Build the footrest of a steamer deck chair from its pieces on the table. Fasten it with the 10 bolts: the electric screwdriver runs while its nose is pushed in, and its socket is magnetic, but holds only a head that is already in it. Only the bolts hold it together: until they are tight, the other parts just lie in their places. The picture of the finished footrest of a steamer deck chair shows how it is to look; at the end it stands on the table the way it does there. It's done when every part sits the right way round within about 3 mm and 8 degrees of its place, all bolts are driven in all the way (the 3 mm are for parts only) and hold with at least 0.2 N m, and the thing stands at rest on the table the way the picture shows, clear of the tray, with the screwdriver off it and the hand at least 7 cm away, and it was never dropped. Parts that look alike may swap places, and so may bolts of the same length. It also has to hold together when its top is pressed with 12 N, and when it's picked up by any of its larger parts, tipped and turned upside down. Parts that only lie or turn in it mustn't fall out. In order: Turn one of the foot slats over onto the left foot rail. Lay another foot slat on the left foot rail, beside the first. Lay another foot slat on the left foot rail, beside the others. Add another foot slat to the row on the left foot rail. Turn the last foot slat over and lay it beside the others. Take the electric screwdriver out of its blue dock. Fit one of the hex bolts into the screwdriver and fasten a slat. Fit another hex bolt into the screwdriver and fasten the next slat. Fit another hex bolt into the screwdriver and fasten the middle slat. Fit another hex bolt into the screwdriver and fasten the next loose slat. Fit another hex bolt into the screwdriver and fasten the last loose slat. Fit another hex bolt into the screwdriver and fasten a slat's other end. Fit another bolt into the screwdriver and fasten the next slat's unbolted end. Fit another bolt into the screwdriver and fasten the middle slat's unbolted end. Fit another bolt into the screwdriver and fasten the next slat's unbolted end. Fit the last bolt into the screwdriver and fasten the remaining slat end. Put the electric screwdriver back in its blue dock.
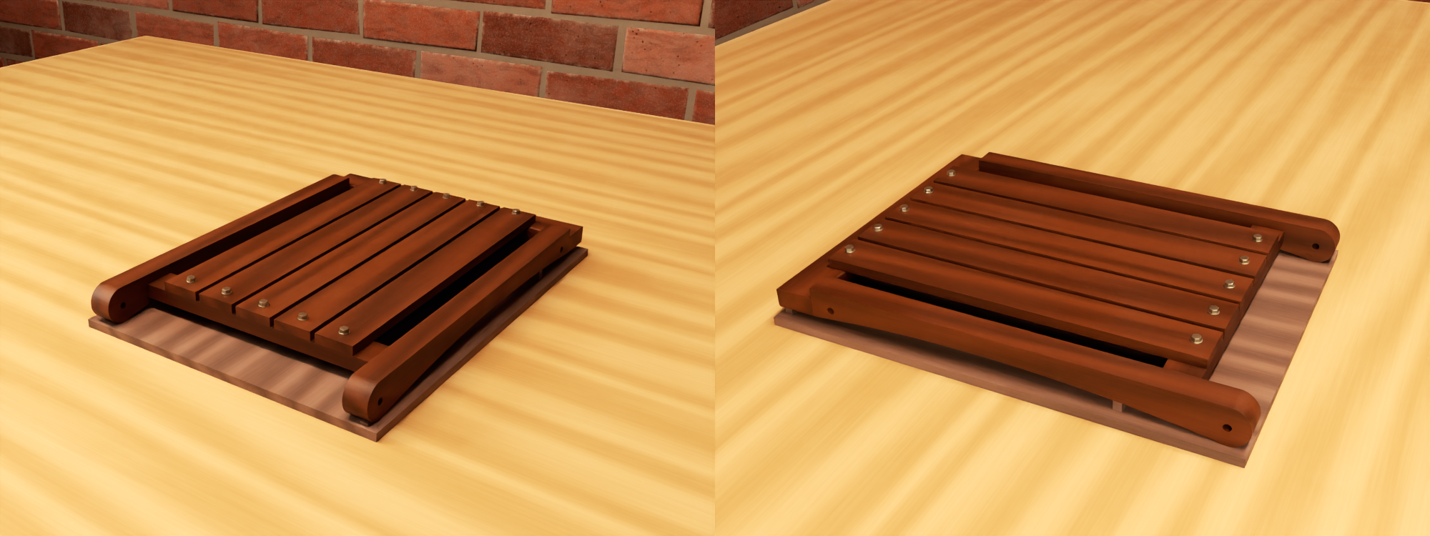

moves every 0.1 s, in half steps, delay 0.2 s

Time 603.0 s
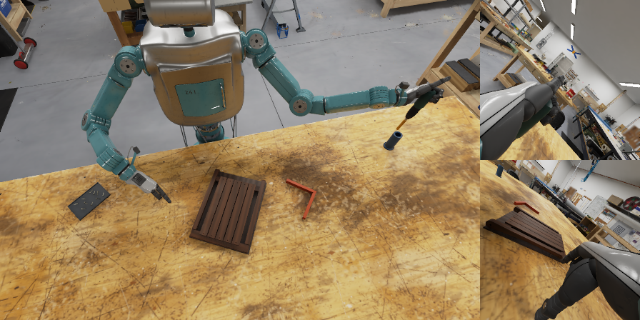C557 R417717354522598496578480440070t515488623i515602625m507544574e345690424 L679658413577500436436500423000t565405580i521460578m504463576e561684441

hold
Li500500491m501498490
hold
Li500499491m501498490
Li501499491
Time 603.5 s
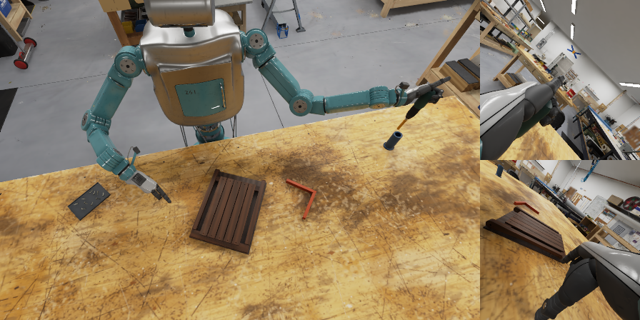C557 R417717354522598496578480440070t515488623i515602625m507544574e345690424 L679658413577500436436500423000t565405580i521462577m505465575e561684441

Lm501498490
Li501499491
Li500499490
Lm500498490
hold
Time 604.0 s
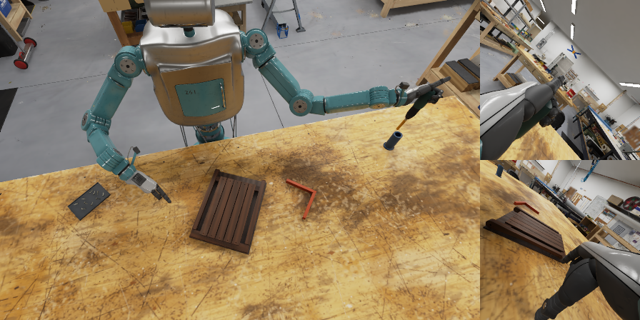C557 R417717354522598496578480440070t515488623i515602625m507544574e345690424 L679658413577500436436500423000t565405580i522464576m505466574e561684441

Lm501497490
Li501499490m501497489
hold
hold
Li500498490m501497489
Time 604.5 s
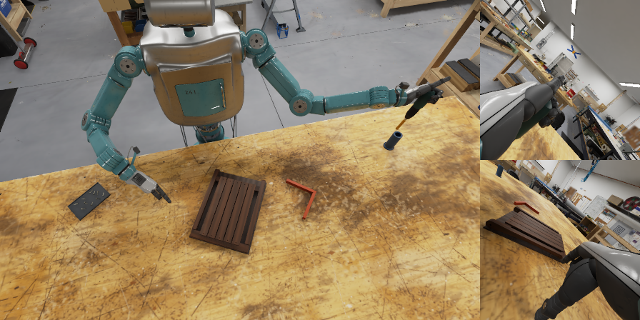C557 R417717354522598496578480440070t515488623i515602625m507544574e345690424 L679658413577500436436500423000t565405580i522465574m504467573e561684441

hold
hold
Li501498490
hold
hold
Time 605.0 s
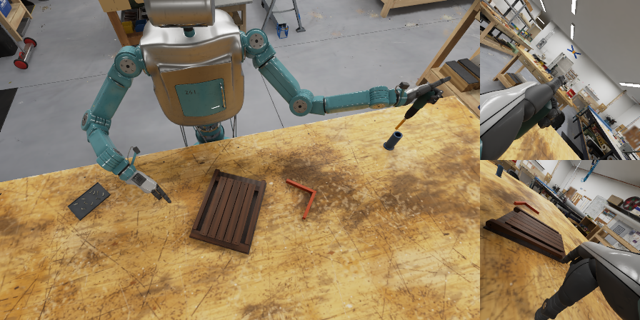C557 R417717354522598496578480440070t515488623i515602625m507544574e345690424 L679658413577500436436500423000t566405580i521466574m504468572e561684441

Lm501496489
hold
hold
Li500498490m501496489
hold
hold
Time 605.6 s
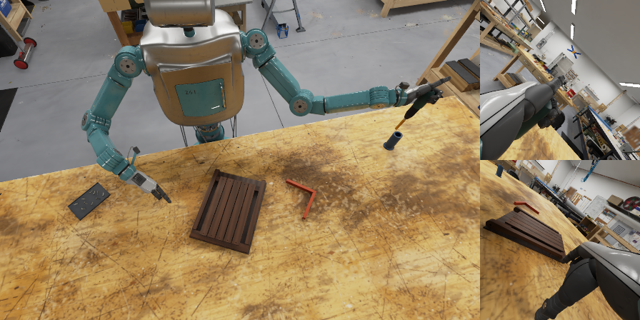C557 R417717354522598496578480440070t515488623i515602625m507544574e345690424 L679658413577500436436500423000t566405580i522466573m504469571e561684441

Lm501496489
Li501498490
hold
hold
hold
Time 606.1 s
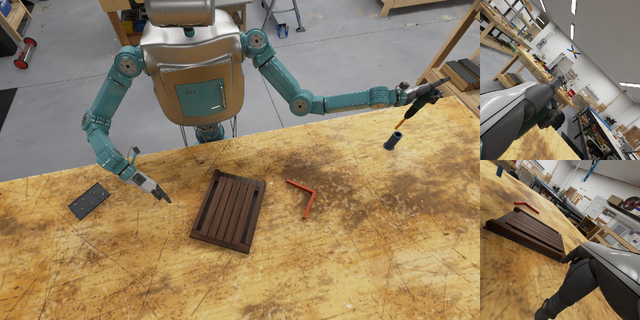C557 R417717354522598496578480440070t515488623i515602625m507544574e345690424 L679658413577500436436500423000t566405580i521467573m504469571e561684441

Li500497490
hold
hold
Lm501496489
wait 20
B500495499
B500482497
B499467494
B499454491
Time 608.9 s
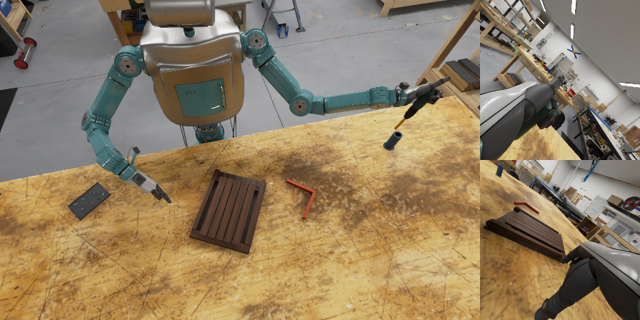C557 R416717353521598496578481440070t515488623i515602625m507544574e342690424 L678659412577500436436500423000t566405580i521467573m504469570e558684440

B499446489
B499445489
L498498500 B499450490
B499459492
B500472495
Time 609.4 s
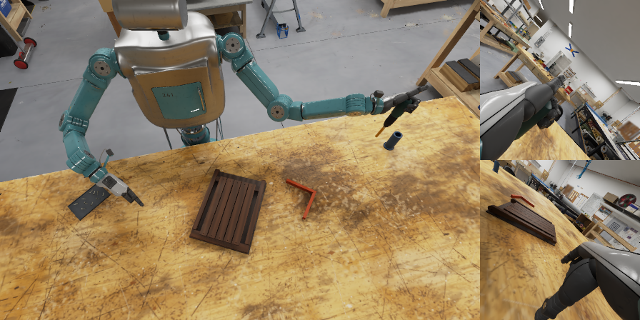C557 R384717350522598495575480437070t515488623i515602625m507544574e312690424 L648658399575500433433500425000t566405580i521467573m504469570e529684432

B500488498
hold
hold
hold
hold
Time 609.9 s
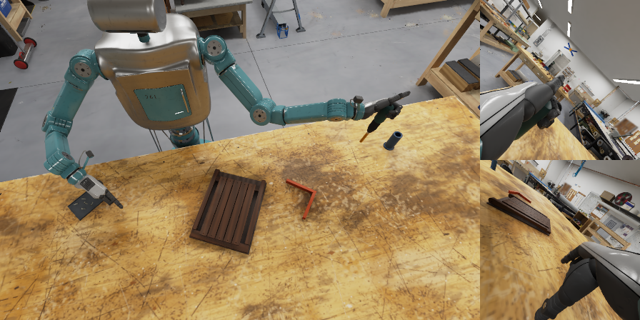C557 R373717349522598495575480436070t515488623i515602625m507544574e305690424 L638658395574500433433500426000t566405580i521467573m504469570e521684430

hold
hold
hold
hold
hold
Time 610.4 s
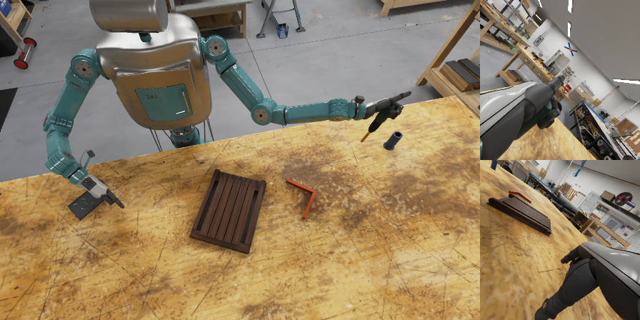C557 R373717349522598495575480436070t515488623i515602625m507544574e305690424 L638658395574500433433500426000t566405580i521467573m504469570e521684430

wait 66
R498500500
R489502502502506500500
R477506504502514500500t500507501i500498500
R458512507504524503500t500512501i500492500
R441518511508534503500t500514500i500490500
